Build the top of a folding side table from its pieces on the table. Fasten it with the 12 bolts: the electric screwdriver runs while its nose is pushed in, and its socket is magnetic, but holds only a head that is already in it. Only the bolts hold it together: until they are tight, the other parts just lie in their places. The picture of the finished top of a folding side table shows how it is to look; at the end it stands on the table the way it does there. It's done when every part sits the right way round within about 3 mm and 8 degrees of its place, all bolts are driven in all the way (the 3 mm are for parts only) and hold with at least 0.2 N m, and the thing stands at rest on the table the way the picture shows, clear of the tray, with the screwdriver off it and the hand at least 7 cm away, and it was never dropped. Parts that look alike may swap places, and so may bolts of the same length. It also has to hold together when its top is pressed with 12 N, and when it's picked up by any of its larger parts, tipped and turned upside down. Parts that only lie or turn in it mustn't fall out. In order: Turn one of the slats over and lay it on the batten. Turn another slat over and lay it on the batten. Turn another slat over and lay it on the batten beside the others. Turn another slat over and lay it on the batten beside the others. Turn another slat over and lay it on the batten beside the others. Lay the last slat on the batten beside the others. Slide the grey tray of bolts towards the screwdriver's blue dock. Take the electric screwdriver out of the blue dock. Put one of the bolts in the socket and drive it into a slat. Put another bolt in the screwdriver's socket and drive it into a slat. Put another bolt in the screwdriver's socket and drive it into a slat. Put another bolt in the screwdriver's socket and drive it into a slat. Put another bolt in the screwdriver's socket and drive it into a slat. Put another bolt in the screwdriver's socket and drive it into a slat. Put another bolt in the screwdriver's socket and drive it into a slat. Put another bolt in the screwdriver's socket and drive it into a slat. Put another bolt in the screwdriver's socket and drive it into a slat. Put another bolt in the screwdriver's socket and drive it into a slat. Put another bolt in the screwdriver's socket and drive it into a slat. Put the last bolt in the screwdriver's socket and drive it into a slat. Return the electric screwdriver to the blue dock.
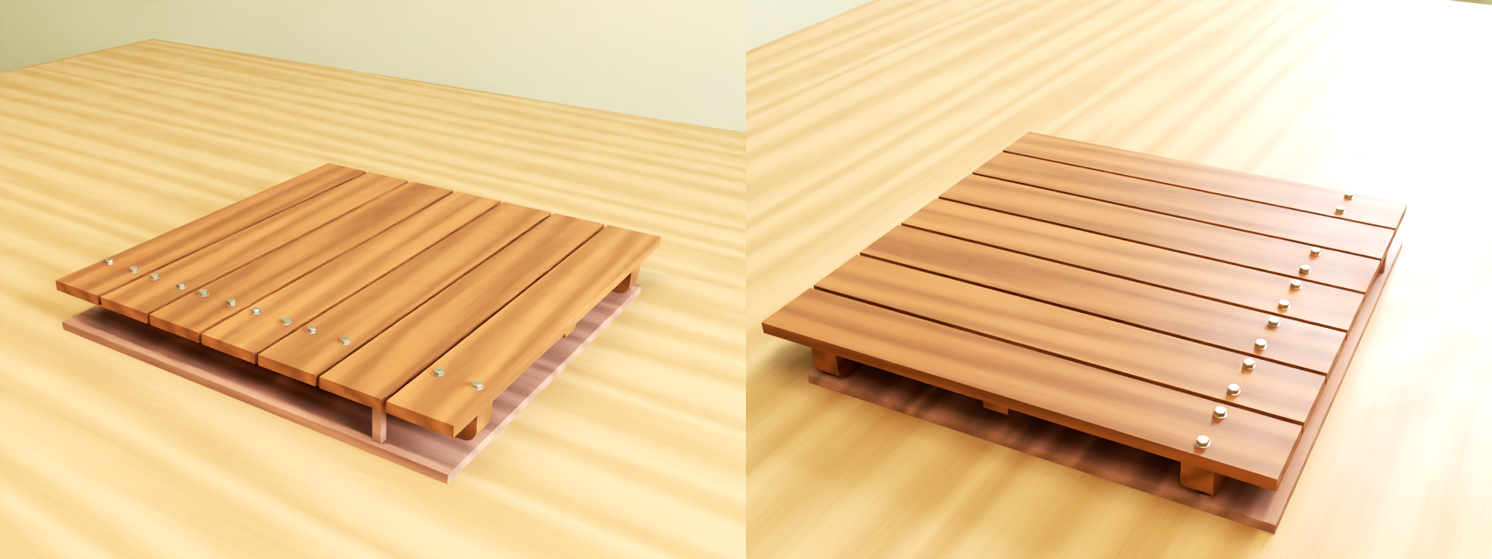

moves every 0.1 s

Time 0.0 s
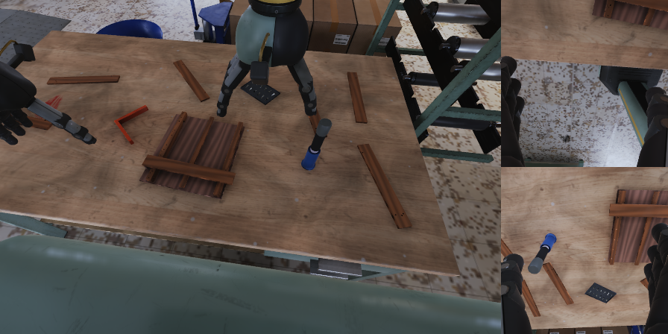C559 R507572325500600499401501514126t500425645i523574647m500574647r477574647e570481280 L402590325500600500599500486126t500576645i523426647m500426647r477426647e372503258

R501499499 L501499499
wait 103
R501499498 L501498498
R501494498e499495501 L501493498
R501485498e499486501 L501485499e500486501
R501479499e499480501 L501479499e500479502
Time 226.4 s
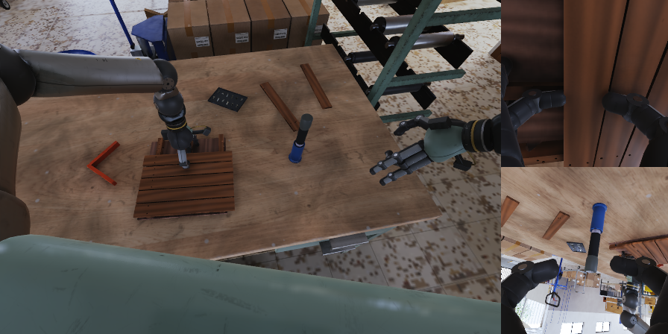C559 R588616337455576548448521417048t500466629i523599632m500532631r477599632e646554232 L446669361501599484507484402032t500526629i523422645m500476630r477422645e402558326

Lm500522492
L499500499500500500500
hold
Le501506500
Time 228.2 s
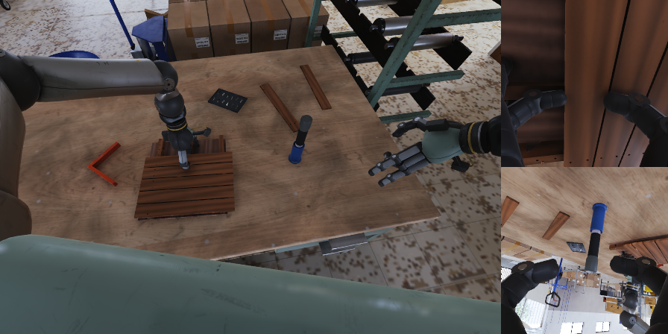C559 R588618337455575548448521417048t500466629i523599632m500532631r477599632e646554232 L446670361502599484508484402034t500528629i523422645m500476631r477422645e402561326

Lt500503500m500496501
Lt500506500i500493497m500492500r500493497
Li500486492m500490500r500486492
Lt500504500i500484491m500490500r500486492
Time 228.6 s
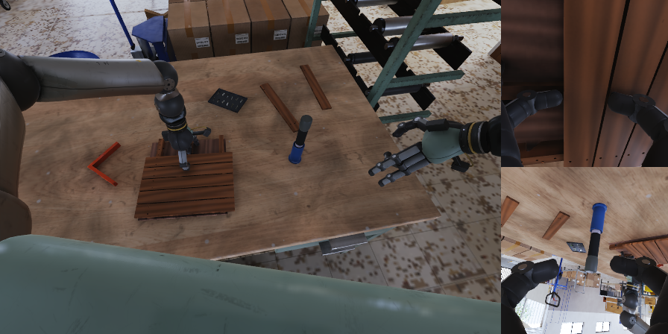C559 R588618337455575548448521417048t500466629i523599632m500532631r477599632e646554232 L446670361501599484508484402042t500531629i523416643m500471630r477416642e402561326

Lt500501500i500487491r500487491
Li500488491r500489492
Li500492493r500491493
L499498500i500494495m500497502
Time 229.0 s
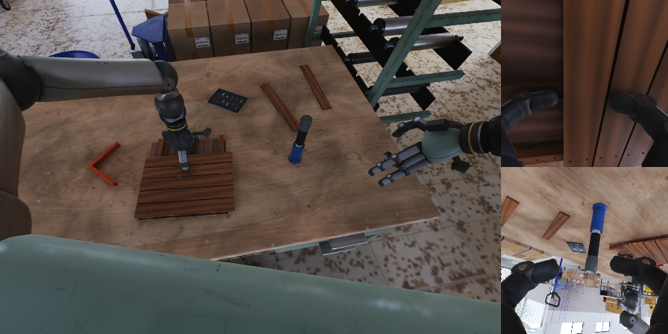C559 R588618337455575548448521417048t500466629i523599632m500532631r477599632e646554232 L446670361501599484508484402048t500533629i523400631m500467629r477401632e402561326

L499497500i500497497r500496497
Lr500497498
L500498499i500499499m500500501
Lm500501501
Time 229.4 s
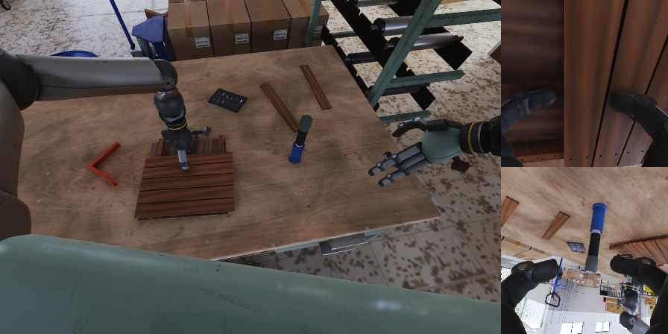C559 R588618337455576548448521417048t500466629i523599632m500532631r477599632e646554232 L446669361502599484508484402050t500533629i523398629m500465631r477397629e402561325

Lm500503500
Lm500503499
Lm500503499
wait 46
R498498499499501502500 L499497499
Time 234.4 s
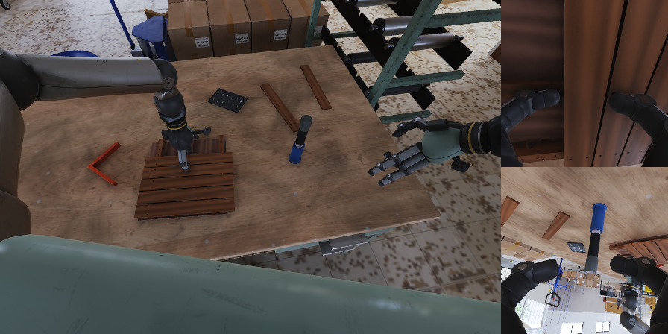C559 R588618337455575548448521417048t500466629i523599632m500532631r477599632e646554232 L446669361502599484508484402046t500532629i523398629m500469631r477397629e402561325

R497498499497504505500 L499494499t500501500
R494498499494509510500 L500488500
R491498498490513516500 L500482500m500499500
R488497497485517522500 L496476500500501500500
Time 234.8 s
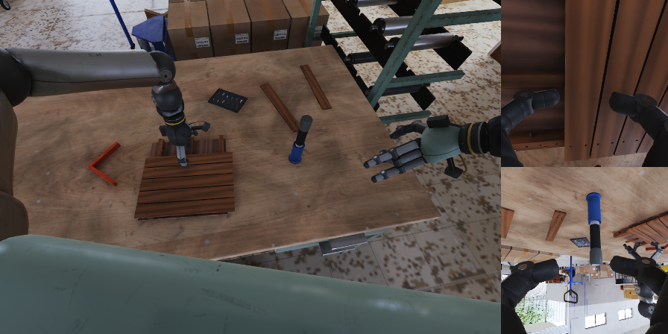C559 R585617337449573546436504423048t500466629i523599632m500532631r477599632e646554232 L446664361502599484508484402046t500533629i523398629m500469631r477397629e401558325

R486497497482520527500 L491473501501503500500
R484497498479521530500 L481477506502505499500
R483497497476520530500 L469487509502508499500
R483496498474519530500 L462495511502510499500e487492492
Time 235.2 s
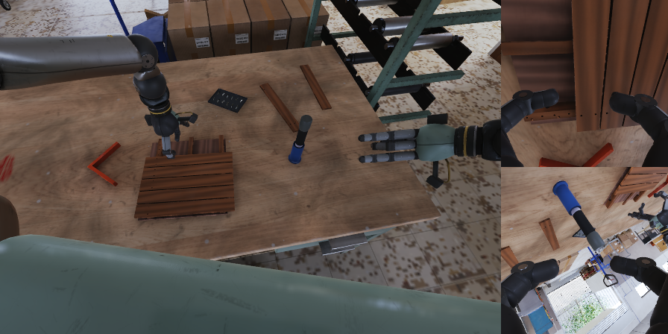C559 R578615336432560542427447458048t500466629i523599632m500532631r477599632e646555232 L436655365501599487498487401047t500533629i523398629m500468631r477397629e395553322

R484497498473518529500 L460498512503511499500
R484497498471517528500 L461499512503511499500
R484496498469515528500 L461498512503511499500
R484497498469513528500 L462499512503511499500
